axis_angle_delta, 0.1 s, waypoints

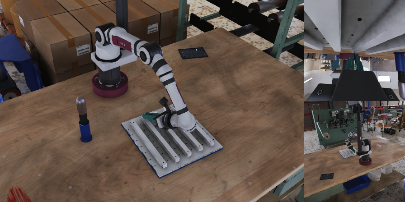R 303 5 49, -87 -13 -48, 13 -99 3, 6. Camera 1101 -553 968, -61 45 -65, 57 82 3

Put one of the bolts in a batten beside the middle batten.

position: 0.0 0.0 -0.6; rotation: -0.23 -0.67 0.71 0.4; gripper: 0.0
